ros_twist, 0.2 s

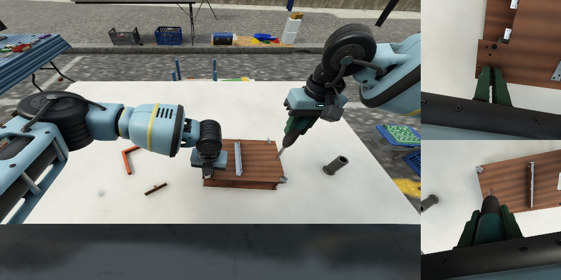R 446 -243 289, -1 -1 -100, 0 100 -1, 32. L 408 4 95, 0 0 -100, -13 -99 0, 6. Base. Camera 157 0 609, 62 0 -78, 0 -100 0

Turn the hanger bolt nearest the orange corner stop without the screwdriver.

right_twist: {linear: {x: 0.000, y: 0.000, z: 0.000}, angular: {x: 0.00, y: 0.00, z: 0.00}}
right_gripper: {position: 0.000}
left_twist: {linear: {x: 0.000, y: -0.006, z: 0.000}, angular: {x: 0.00, y: 0.02, z: -0.51}}
left_gripper: {position: 0.000}
cmd_vel: {linear: {x: 0.000, y: 0.000}, angular: {z: 0.00}}
